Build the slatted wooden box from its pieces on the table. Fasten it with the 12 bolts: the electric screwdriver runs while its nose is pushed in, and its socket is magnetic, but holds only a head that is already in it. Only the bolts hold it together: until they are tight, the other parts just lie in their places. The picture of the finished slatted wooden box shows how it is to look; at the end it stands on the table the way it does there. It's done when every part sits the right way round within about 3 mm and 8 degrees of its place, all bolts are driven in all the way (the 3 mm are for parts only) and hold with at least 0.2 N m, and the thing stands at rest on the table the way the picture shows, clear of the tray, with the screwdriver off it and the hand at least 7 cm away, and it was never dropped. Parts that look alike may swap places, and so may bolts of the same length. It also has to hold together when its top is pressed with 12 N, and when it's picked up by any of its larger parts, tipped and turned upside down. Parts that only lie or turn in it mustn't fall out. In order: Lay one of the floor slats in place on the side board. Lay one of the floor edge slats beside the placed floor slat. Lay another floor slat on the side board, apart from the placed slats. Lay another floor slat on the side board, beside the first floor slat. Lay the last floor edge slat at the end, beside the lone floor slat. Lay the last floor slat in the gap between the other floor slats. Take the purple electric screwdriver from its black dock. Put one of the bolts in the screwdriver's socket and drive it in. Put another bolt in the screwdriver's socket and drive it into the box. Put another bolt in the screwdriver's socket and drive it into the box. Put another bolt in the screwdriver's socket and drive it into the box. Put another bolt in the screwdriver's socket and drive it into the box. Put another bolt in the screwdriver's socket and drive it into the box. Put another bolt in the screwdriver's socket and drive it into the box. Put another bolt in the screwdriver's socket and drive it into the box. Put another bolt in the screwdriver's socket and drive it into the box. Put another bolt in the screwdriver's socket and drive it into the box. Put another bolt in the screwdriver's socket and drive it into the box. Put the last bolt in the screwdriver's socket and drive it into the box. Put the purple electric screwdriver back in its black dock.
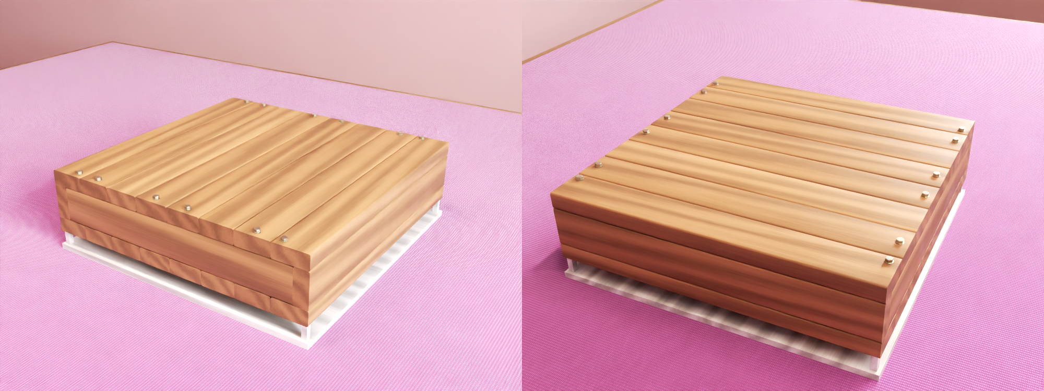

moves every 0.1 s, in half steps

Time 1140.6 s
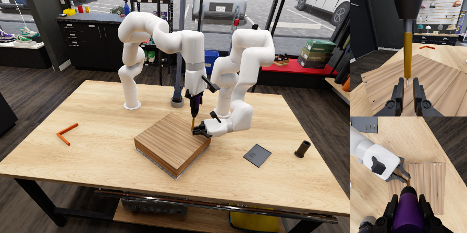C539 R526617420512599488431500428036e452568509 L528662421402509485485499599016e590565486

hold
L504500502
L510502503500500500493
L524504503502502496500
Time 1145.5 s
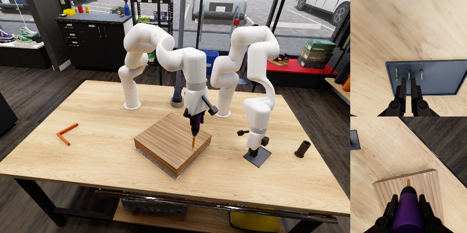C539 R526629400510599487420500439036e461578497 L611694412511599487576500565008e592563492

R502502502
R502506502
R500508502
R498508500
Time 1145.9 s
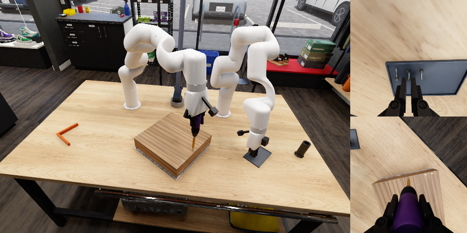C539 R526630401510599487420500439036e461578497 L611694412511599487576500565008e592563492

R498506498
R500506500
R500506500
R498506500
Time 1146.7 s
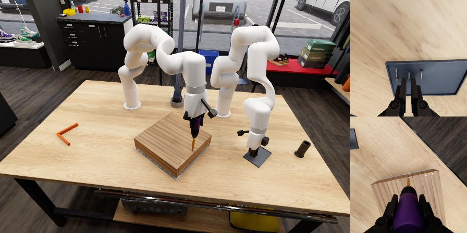C539 R526632401510599486420500439036e461578498 L611694412511599487576500565008e592563492

R500514502
hold
hold
hold
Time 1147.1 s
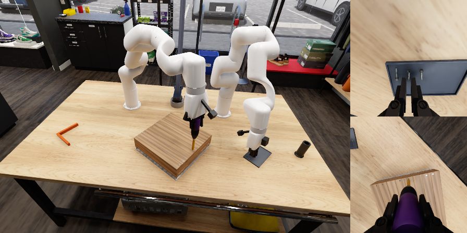C539 R526634401510599487420500440036e461578498 L611694412511599487576500565008e592563492

hold
hold
hold
hold
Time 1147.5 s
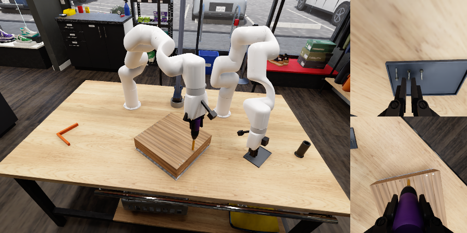C539 R526634401510599486420500440036e461578498 L611694412511599487576500565008e592563492

hold
hold
hold
hold
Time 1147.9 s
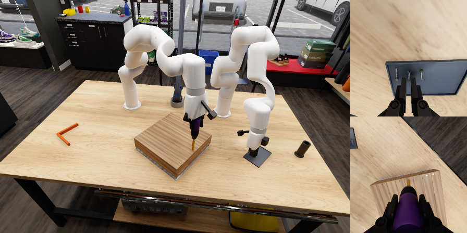C539 R526634401510599486420500439036e461578498 L611694412511599487576500565008e592563492

hold
hold
hold
hold
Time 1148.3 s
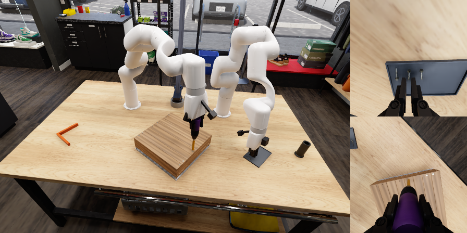C539 R526634401510599486420500439036e461578498 L611694412511599487576500565008e592563492

hold
hold
hold
hold
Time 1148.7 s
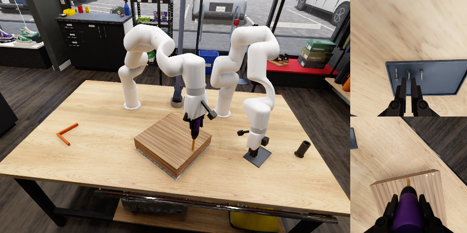C539 R526634401510599486420500440036e461578498 L611694412511599487576500565008e592563492

hold
hold
hold
L500502502500502498500
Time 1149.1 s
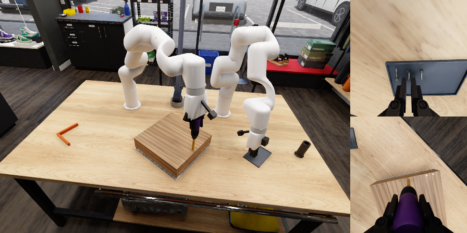C539 R526634401510599486420500439036e461578498 L611694412511599487576500565008e592563492

L498506502500504498500
L498510504500506500500
L500510502
L502510502500502500500
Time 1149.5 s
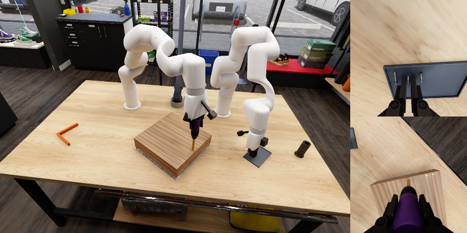C539 R526634401510599486420500440036e461578498 L611695413511598487578500563008e592563491

L500508500500502500500
L500506502
L500506500
L500506500
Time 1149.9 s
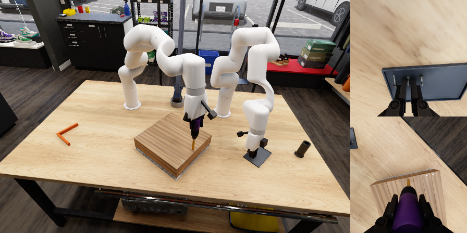C539 R526634401510599486420500440036e461578498 L611697413511598487578499562008e592564490

L500506500
L500500500
hold
hold
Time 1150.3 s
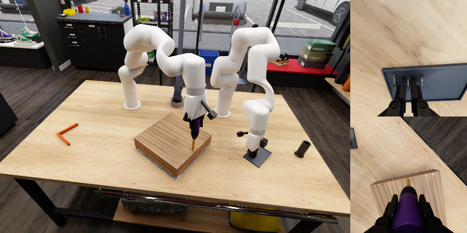C539 R526634401510599486420500440036e461578498 L611697413511598487578500562008e593564489

hold
hold
hold
hold
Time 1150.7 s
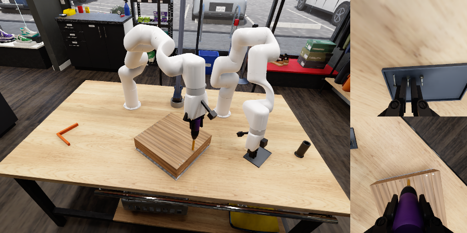C539 R526634401510599486420500440036e461578498 L611697413511598487578500562008e593564489

hold
hold
hold
R500500500 L500500500500500500492
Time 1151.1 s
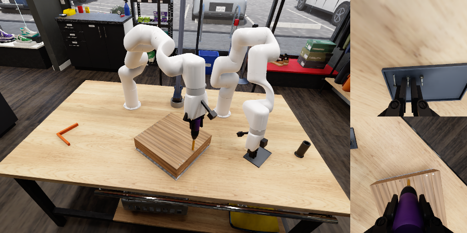C539 R526634401510599486420500440036e461578498 L611697413511598487578500562008e593564489

R500506502
R498512502
R498514502
R498514502
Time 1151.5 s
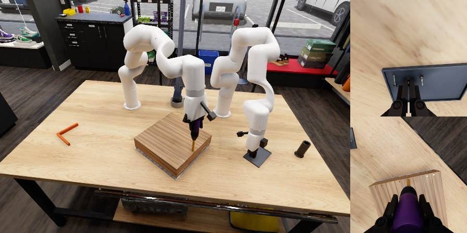C539 R526636401511598486420500440036e460577498 L611697413511598487578500562002e593564489

R498518502
R496518504
hold
hold
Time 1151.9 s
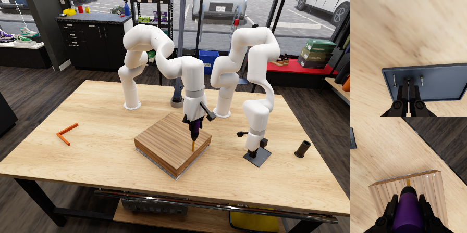C539 R526637401511598485420500439036e460577499 L611697413511598487578500562002e593564489

R498516502
hold
hold
hold
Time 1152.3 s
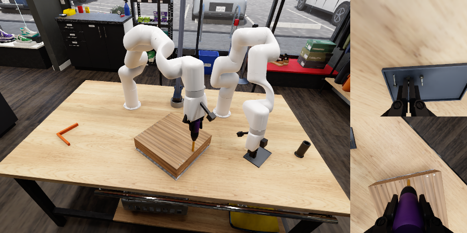C539 R526637401511598486420500439036e460577499 L611697413511598487578500562002e593564489

hold
hold
hold
hold
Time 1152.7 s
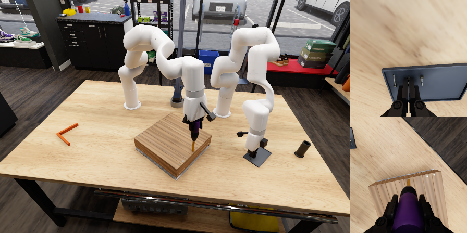C539 R526637401511598486420500439036e460577499 L611697413511598487578500562002e593564489

hold
hold
hold
hold
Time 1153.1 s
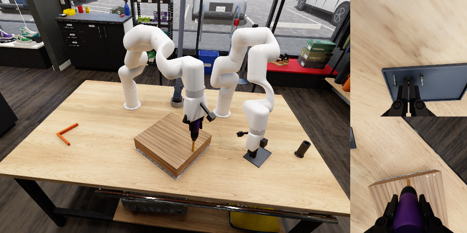C539 R526637401511598486420500439036e460577499 L611697413511598487578500562002e593564489

hold
hold
hold
hold
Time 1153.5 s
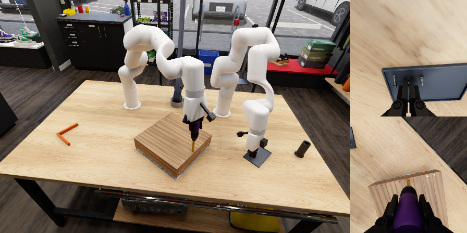C539 R526637401511598486420500439036e460577499 L611697413511598487578500562002e593564489

hold
L498500502502500502500
L498498504504500504500
R498514502 L498500504509500507500
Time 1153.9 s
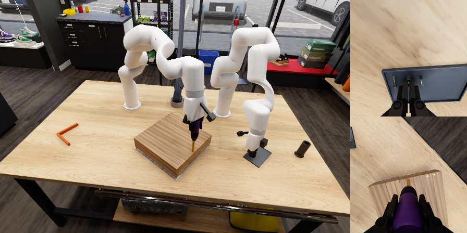C539 R526637401511598486420500439036e460577499 L611697414509599489578499562002e593564490

L500502502513500511500
L498506500518500514500
L498510500517500512500
R500514502 L498512500511500507500
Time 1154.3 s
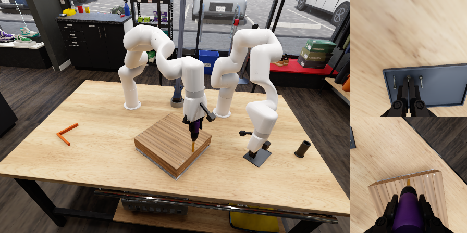C539 R526638401511598486420500439036e460577499 L611697413501600500578499562002e594565487

L498512502
R498514502
L498506502
R498516502 L496500502
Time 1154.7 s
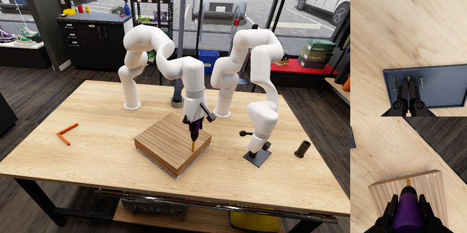C539 R526638401511598486420500439036e460577499 L611697413501600500578499562002e594565486

L494490505502498502500
R498516502 L483474506511490505500
L471460507519480510500
L447456512530472517500
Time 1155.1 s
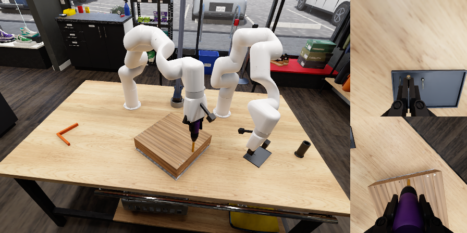C539 R526638401511598486420500439036e460577499 L606692415495599509572497569002e593564489

L431456517539462522500
L417458519543456530500
R498516502 L414462519546450537500
R498516502 L409460516543448544500
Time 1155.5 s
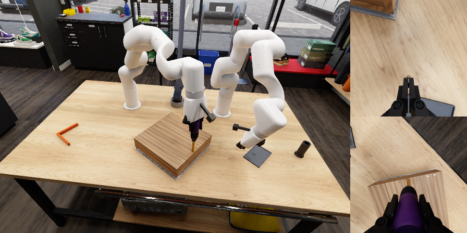C539 R526638401511598486420500439036e460577499 L589683419468589531548487587002e593565486

L409458514539450548500
L409454512535448551500
L411454511530448555500
R498516502 L409454512524448558500
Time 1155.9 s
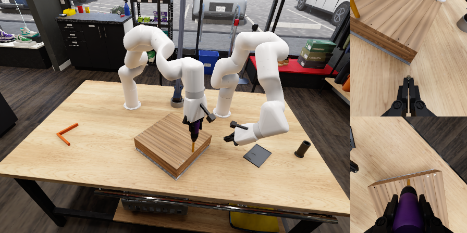C539 R526638401511598486420500439036e460577499 L571674421429563530521478595002e596567483

L410456509520446558500
L410456507514448559500
L414460507508450557500
L425466510503454552500
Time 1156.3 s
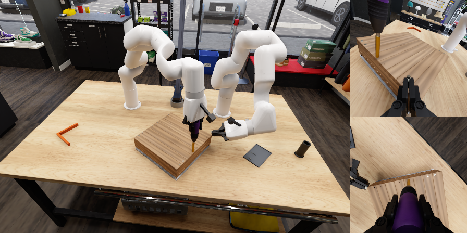C539 R526639401511598486420500439036e460577499 L552665423404527505497473596002e597566485

L445472510500462542500
L465482510499472528500
L479490506500484518500
L492496503501492508500
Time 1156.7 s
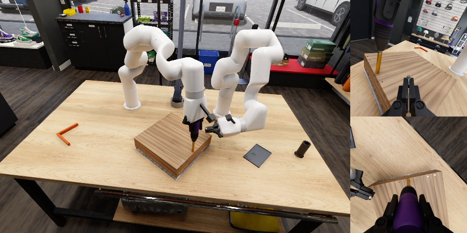C539 R526639401511598486420500439036e460577499 L545662424401509488486471595002e596565487

hold
hold
hold
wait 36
R498512502 L494500499
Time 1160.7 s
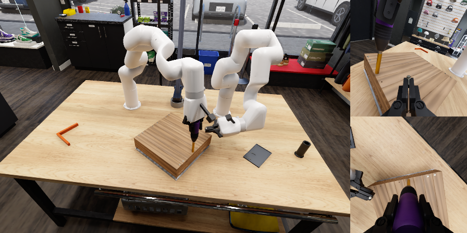C539 R526639401511598486420500439036e460577499 L545662425401509488485471595002e596565487

R498506502 L482500498
R498498502 L466500498
R498486504 L449502497
R499470510502496502500 L439502496
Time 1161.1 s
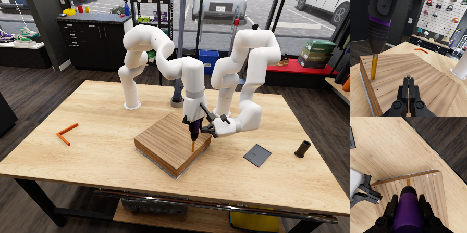C539 R525638401511598486420500439036e460577499 L537662424401509488486471595002e595565486

R498444520502492502500 L437500496
R498424534502486502500 L449500495
R497424549500478500500 L470498497
R498426561500474500500 L486498499
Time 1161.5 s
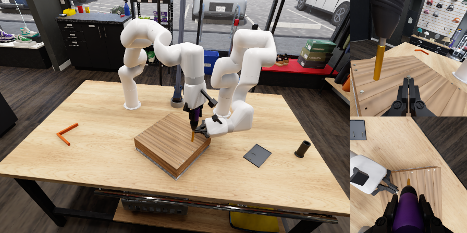C539 R525624409512599488429500430036e456573502 L528662423401509488485471595002e592565486

R498430562500476500500
R498450557502480500500
R499474546502486502500 L500500500498500500500
R500486534502490500500
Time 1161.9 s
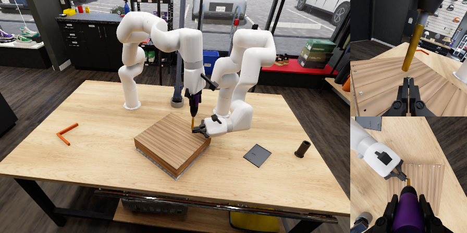C539 R525615420513599490438500421036e450568508 L528662423401509488485472595002e592565486

R500496520500496500500
R497500508 L502498498
hold
R500498500
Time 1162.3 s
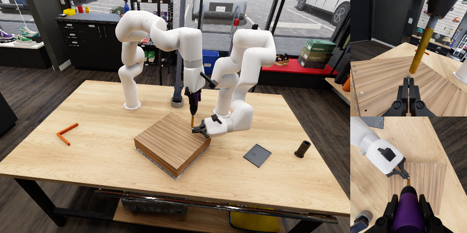C539 R524615422513599490439500421036e449567510 L528662423401509488485472595002e592565486

hold
hold
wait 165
R504502500
R506506499500498500500
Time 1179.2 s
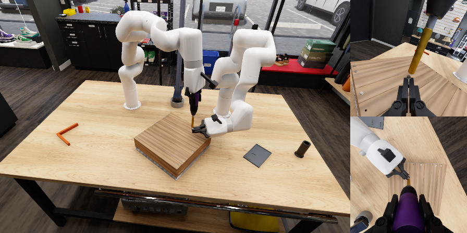C539 R525616422513599490439500421036e449567510 L528662423401509488485472595002e592565486

R506508499
R502504500
R502502500
R502502500
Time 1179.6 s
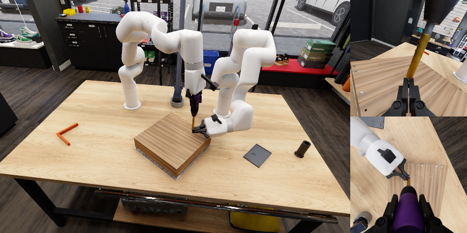C539 R526617422513599490439500420036e449567509 L528662423401509488485472595002e592565486

R502502500
R502502498
R502500496
hold
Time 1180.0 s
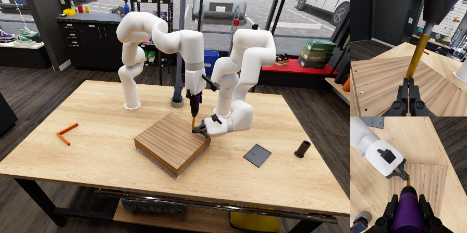C539 R526617421513599490440500420036e450568509 L528662423401509487485471595002e592565486

L498498498486500497500
L500498496469500495500
R500500500 L500498496461502492500
R500500502 L502498496461502492500
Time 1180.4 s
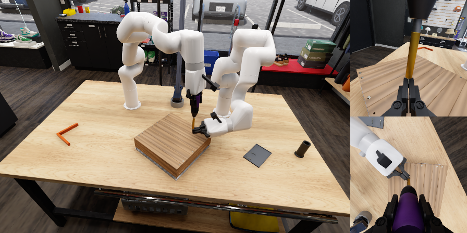C539 R526617421513599491440500420036e450568509 L528662422402511486485492599002e591565487

L500498496473500495500
L500498498
L500498500498500500500
hold
hold
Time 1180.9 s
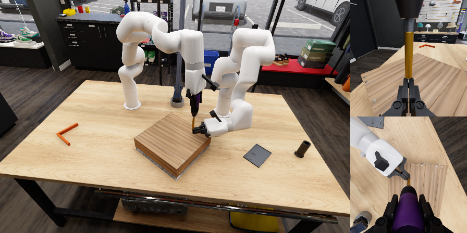C539 R526617422513599490440500420036e450568509 L528662422402511485485501599002e591564487

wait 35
R500500500
hold
R498498498500512498500
R498498496500526498500
R498498496500538498500
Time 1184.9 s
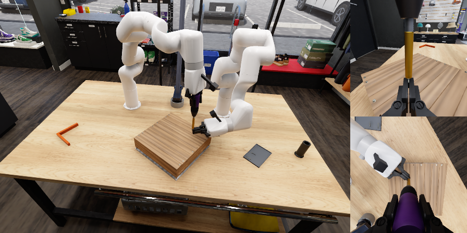C539 R526617421513599490435500424036e450567509 L528662422402511485485501599002e591564488

R498500496500540500500
R498500496500540500500
R498498496500538500500
R498498498498528500500
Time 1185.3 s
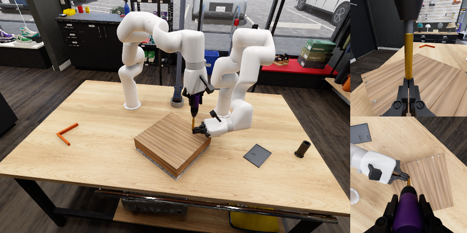C539 R525617421510599487415502448036e451568510 L528662422402511485485501599002e591564487

R500498500498514500500
R500498498
hold
hold
